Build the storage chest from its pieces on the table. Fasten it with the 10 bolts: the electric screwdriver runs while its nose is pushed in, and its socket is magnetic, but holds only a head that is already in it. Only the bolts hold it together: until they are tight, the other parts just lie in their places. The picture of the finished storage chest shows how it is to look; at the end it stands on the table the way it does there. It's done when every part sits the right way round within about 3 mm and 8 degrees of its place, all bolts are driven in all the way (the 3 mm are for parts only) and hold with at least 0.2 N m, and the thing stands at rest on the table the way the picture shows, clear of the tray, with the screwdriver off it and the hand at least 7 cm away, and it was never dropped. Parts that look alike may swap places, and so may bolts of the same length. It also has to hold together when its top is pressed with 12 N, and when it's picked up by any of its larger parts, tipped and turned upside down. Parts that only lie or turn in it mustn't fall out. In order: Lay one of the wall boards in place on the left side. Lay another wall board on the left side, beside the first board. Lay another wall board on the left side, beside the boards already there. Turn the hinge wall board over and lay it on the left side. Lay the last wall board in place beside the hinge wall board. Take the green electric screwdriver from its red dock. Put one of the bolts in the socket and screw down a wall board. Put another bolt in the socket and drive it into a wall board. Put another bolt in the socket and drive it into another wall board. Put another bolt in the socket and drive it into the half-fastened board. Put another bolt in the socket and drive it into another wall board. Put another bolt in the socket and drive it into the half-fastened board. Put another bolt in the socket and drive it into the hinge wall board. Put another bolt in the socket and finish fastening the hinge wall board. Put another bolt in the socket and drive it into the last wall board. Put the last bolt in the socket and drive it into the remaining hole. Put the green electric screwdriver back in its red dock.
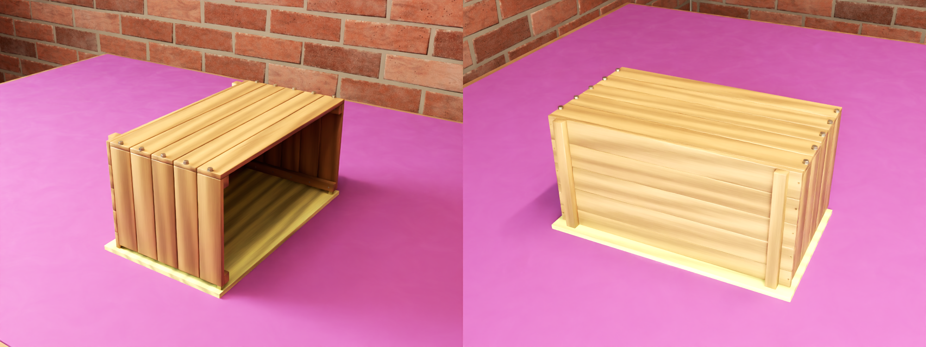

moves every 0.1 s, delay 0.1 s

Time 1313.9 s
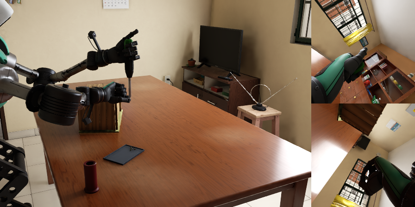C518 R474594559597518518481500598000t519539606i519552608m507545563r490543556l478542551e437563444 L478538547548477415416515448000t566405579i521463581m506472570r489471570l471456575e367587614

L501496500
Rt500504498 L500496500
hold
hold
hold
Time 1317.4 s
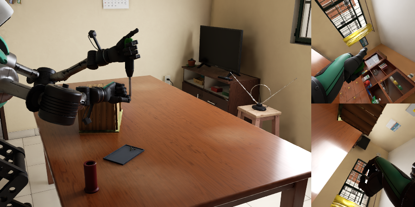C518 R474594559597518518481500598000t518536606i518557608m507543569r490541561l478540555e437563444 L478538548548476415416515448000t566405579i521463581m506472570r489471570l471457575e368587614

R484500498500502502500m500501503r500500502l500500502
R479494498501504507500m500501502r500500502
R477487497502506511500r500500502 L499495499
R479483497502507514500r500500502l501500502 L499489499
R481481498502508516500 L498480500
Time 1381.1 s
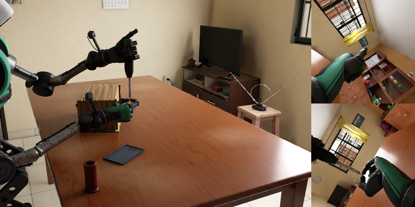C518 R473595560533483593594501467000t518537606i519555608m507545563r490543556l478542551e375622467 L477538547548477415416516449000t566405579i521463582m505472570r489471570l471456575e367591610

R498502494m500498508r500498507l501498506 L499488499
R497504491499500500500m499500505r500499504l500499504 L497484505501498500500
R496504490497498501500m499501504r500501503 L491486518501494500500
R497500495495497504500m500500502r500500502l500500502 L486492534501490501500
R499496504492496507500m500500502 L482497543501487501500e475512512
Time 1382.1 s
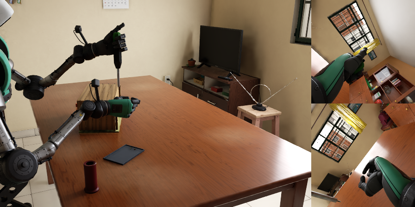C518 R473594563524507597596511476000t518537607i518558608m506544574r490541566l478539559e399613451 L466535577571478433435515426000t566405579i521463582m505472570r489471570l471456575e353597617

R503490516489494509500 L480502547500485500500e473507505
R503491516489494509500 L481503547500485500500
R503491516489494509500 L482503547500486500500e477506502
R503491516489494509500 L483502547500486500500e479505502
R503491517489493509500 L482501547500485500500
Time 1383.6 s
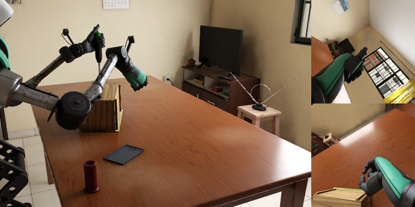C518 R476584589478561576588545489000t518537607i518558608m506544574r490540566l478539560e435580480 L438540654597477502505516401000t566405579i521463582m505472570r489471570l471456575e325605616

R503492516490494508500 L484505543500486501500
R504491517490495508500 L486510534500489501500
R503491516490495507500 L490515522500492501500
R502493512492496506500 L495517511e500508489
R501496507495498504500 L499514503
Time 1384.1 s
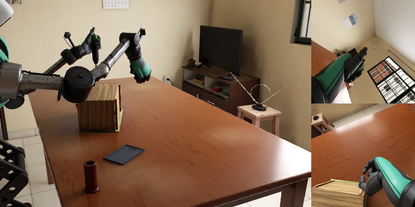C518 R477580597461569561582556489000t518537607i518558608m506544574r490540566l478539560e435564499 L431546672595477520524516404000t566405579i521463582m505472570r489471570l471456575e326607614

L500506499
R500499500499500500500
hold
L500499499499500501500
hold
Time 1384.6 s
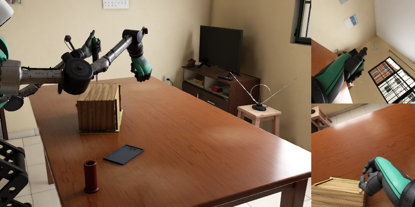C518 R478579598459570558580558488000t518537607i518558608m506544574r490540566l478539560e433558504 L431549673595477521524516404000t566405579i521463582m505472570r489471570l471456575e326609611

hold
hold
hold
hold
hold
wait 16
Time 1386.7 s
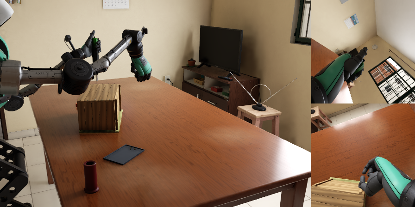C518 R478579598459570559581558488000t518537607i518558608m506544574r490540566l478539560e433558504 L431549673595477521524515404000t566405579i521463582m505472570r489471570l471456575e326609611

hold
hold
hold
hold
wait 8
L498500500
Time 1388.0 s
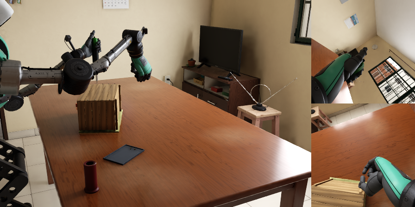C518 R478579598459570559581558488000t518537607i518558608m506544574r490540566l478539560e433558504 L431549673595477521524515404000t566405579i521463582m505472570r489471570l471456575e326609611

L496501501
L496501501e496500501
Le497499501
Le499499502
Le499498502
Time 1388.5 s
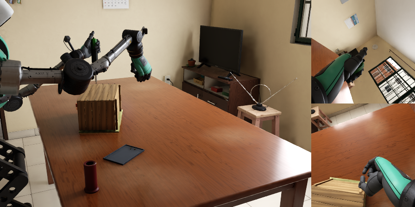C518 R478579598459570559581558488000t518537607i518558608m506544574r490540566l478539560e433558504 L429550673595477521524515404000t566405579i521463582m505472570r489471570l471456575e325609611

L500499500
hold
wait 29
L500499499
L502502498e500501499
L503505498
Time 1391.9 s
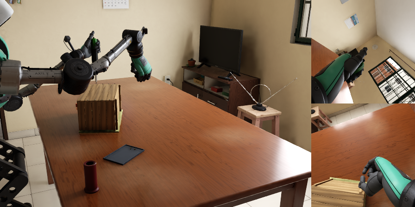C518 R478579598459570559581558488000t518537607i518558608m506544574r490540566l478539560e433558504 L430550673595477521524515404000t566405579i521463582m505472570r489471570l471456575e325609611

L501504500
L499503501e498501500
hold
hold
hold
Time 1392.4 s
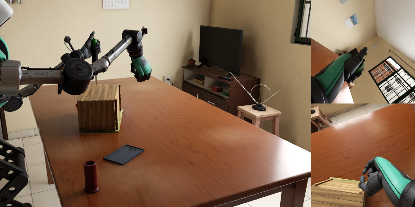C518 R478580598459570559580558488000t518537607i518558608m506544574r490540566l478539560e433559504 L430551673595478520524516404000t566405579i521463582m506472570r489471570l471456576e325610610

hold
hold
L500502501
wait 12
L499501501
L499499501
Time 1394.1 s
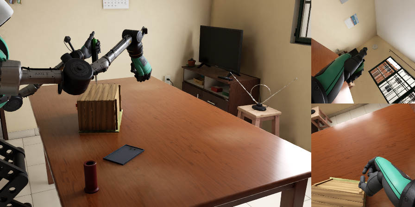C518 R478579598459570559581558488000t518537607i518558608m506544574r490540566l478539560e433558504 L430550673595478521524515404000t566405579i521463582m506472570r489471570l471456576e325610611

L500498500e500499501
L501497499e500498502
L501497498
hold
L500498499
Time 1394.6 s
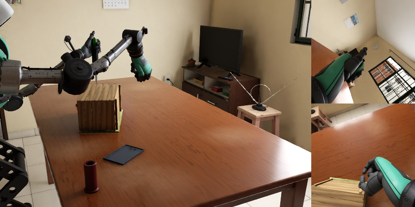C518 R478579598459570559581558488000t518537607i518558608m506544574r490540566l478539560e433558504 L430550673595478521524515404000t566405579i521463582m506472570r489471570l471456575e325609611

hold
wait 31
L499499499
L497502499
L497504499
L499502499
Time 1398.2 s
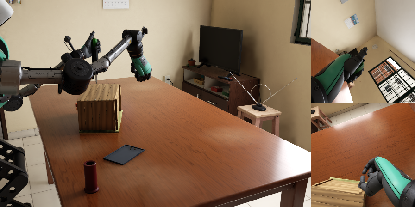C518 R478579598459570559580558488000t518537607i518558608m506544574r490540566l478539560e433558504 L430550673595478521524515404000t566405579i521463582m506472570r489471570l471456575e325609611

L501499500
hold
hold
hold
hold
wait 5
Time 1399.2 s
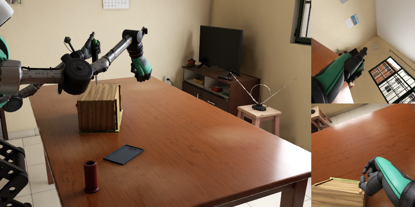C518 R478579598459570559581558488000t518537607i518558608m506544574r490540566l478539560e433558504 L430551673595477521524515404000t566405579i521463582m506472570r489471570l471456575e325610610

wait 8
L500499499
L500500499
L499501499
L497502499e495500501
L497501499
L497500500
L497500500
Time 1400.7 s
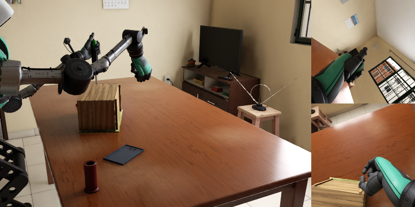C518 R478580598459570559580558488000t518537607i518558608m506544574r490540566l478539560e433558504 L429552673595477521524515404000t566405579i521463582m506472570r489471570l471456576e324610609

L497500500
L497500500
hold
L500501500
L503501500
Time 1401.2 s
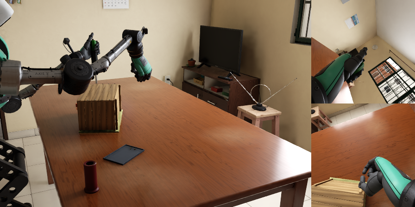C518 R478579598459570559580558488000t518537607i518558608m506544574r490540566l478539560e433558504 L429552673595476521525515404000t566405579i521463582m506472570r489471570l471456576e324611609

L503501500
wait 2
L500501500
hold
L500501500500500501500
hold
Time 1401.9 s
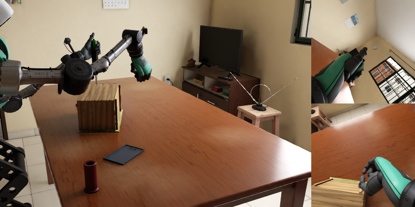C518 R478579598459570559581558488000t518537607i518558608m506544574r490540566l478539560e433558504 L430552673595478521524515404000t566405579i521463582m506472570r489471570l471456576e325610609

hold
hold
L499500500
hold
hold
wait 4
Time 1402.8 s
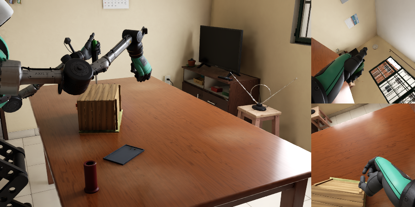C518 R478579598459570559581558488000t518537607i518558608m506544574r490540566l478539560e433558504 L430552673595478521524515404000t566405579i521463582m506472570r489471570l471456576e325610609

hold
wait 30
R500501498
R500506493499498498500 L499502500
R500513486498496495500 L500503500
R500522477496493492500 L500504500
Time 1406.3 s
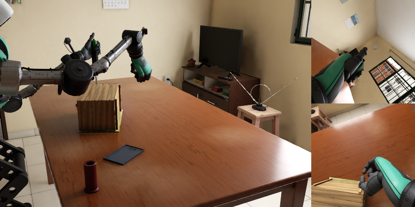C518 R478580597459570558581557488000t518537607i518558608m506544574r490540566l478539560e434560503 L430552673595478521524515404000t566405579i521463582m506472570r489471570l471456576e325610609

R500530470495491490500 L500505500
R500535466494489488500e507525461 L500506500
R500535465494489488500 L499506501
R499535465494489488500 L499505501
R499535465494488488500 Le498501498
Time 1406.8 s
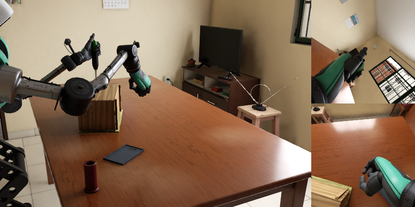C518 R478596581465582545592540498000t518537607i518558608m506544574r490540566l478539560e437572486 L430553673595478521524516404000t566405579i521463582m506472570r490471570l471456576e324611609

R499535464494488487500 L500505501
R498536463494489488500
R498536463494489488500
R499536463493489488500 L499505502
R501535463493489487500e491505460 L499505502
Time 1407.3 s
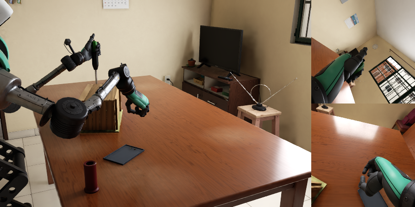C518 R478615561478593530597519514000t518537607i518558608m506544574r490540566l478539560e435581464 L430553673595478521524516404000t567405579i521463582m506472570r490471570l471456576e324611609

R501535465494489488500
R500535469495490489500
R498534475496492491500
R498528485497495495500
R500520494
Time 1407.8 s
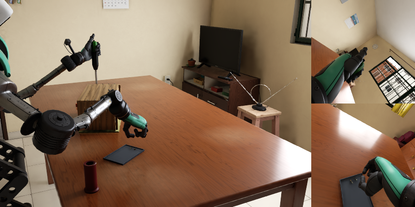C518 R478633544493598518595501530000t518537607i518558608m506544574r490540566l478539560e429584447 L430554673595478521524515404000t567405579i521463582m506472570r490471570l471456576e324611608

R501510500
hold
R500500501 L500505501
hold
hold
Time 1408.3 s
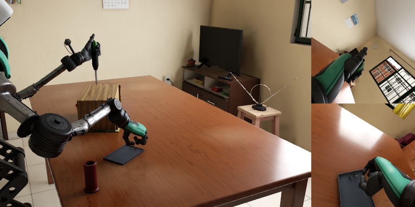C518 R478638542494598516595500532000t518537607i518558608m506544574r490540566l478539560e428585446 L430554673595478521524515404000t567405579i521463582m506472570r490471570l471456576e324611608

hold
hold
L500505501
hold
hold
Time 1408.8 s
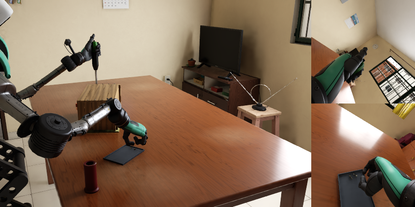C518 R478639542494598516595500532000t518537607i518558608m506544574r490540566l478539560e428586446 L430554673595478521524516404000t567405579i521463582m506472570r490471570l471456576e324611608

hold
hold
L499505501
hold
hold
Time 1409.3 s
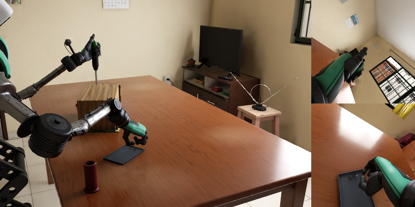C518 R478639542494598516595500532000t518537607i518558608m506544574r490540566l478539560e428586446 L430554673595478521524516404000t567405579i521463582m506472570r490471570l471456576e324611608

hold
hold
L499505501
hold
hold
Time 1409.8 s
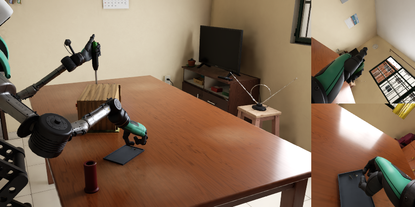C518 R478639542494598516595500532000t518537607i518558608m506544574r490540566l478539560e428586446 L430554673595478521524516404000t567405579i521463582m506472570r490471570l471456576e324611608

hold
hold
L500505501
hold
hold
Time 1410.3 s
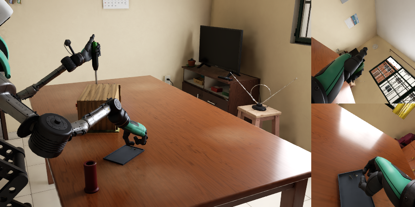C518 R478639542494598516595500532000t518537607i518558608m506544574r490540566l478539560e428586446 L430554673595478521524516404000t567405579i521463582m506472570r490471570l471456576e324611608

hold
hold
hold
hold
hold
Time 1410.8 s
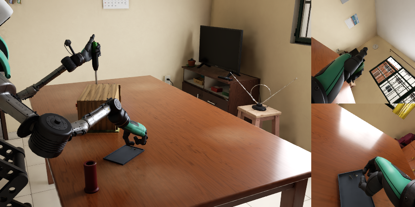C518 R478639542494598516595500532000t518537607i518558608m506544574r490540566l478539560e428586446 L430555673595478521525516404000t567406579i521463582m506472571r490471571l471456576e325611608

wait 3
L499504501
L499502501
L499500501
L500498501e499499502
L500498501
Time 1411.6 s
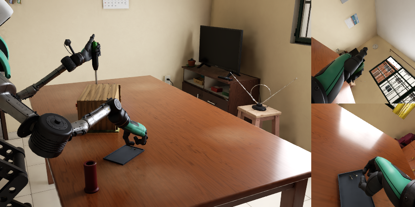C518 R478639542494598516595500532000t518537607i518558608m506544574r490540566l478539560e428586446 L430554673595478521524515404000t567406579i521463582m506472570r490471571l471456576e324611608

L499499501
Li500501496
L499500500
hold
hold
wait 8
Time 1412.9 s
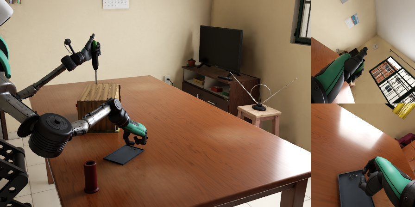C518 R478639542494598516595500532000t518537607i518558608m506544574r490540566l478539560e428586446 L430554673595478521524515404000t567406579i521463582m506472570r490471571l471456576e324611609

hold
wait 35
R499501502 L499500501500498500500
R499503504500502499500 L499500502500494500500
R499505506500503500500 L500499502500493501500
R498506508500503500500 L500499501500495501500
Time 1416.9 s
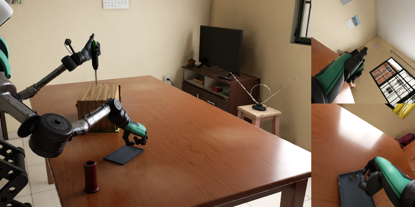C518 R478639543495599516595500531000t518537607i518558608m506544574r490540566l478539560e428586446 L430554674594478524528515405000t567406579i521463582m506472570r490471571l471456576e326612607

R497507508500503500500 L500499501500499500500
R496507507500503500500 L499498500500503500500e493497506
R497506505 L499498499500504500500
R498505503 L500497499
R499505501 L500496499501501501500
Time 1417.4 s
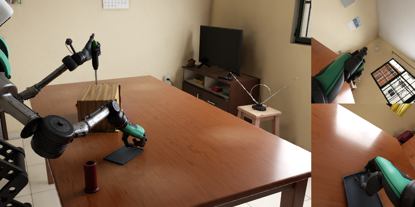C518 R477643547495599517596500526000t518537607i518558608m506544574r490540566l478539560e428589450 L430553674594478525529515405000t567405579i521463582m506472570r490471570l471456576e327611607

R500504499 L500495499
R499504499 L499494498
R499503499 L498493499
R499503500 L499496499
hold
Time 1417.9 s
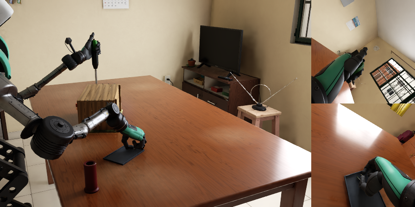C518 R476645547495598517596500526000t518537607i518558608m506544574r490540566l478539560e427590451 L430552674594478524528515405000t567405579i521463582m506472570r490471570l471456576e326611608

hold
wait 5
Rt500501500i500499500
Rt500505499i501495500
Rt500504500
Rt500504500i501495500
